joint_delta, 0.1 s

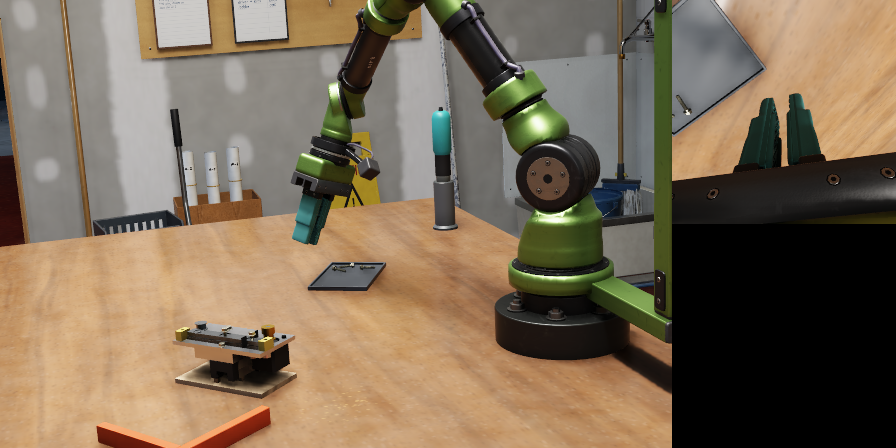R joints 42 29 -28 106 30 57 -64, 253 -371 89, 36 0 -93, 71 65 28, 12. Camera 561 1185 455, -22 -95 -22, -97 24 -7

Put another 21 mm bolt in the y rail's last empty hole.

R520558486414388533445500
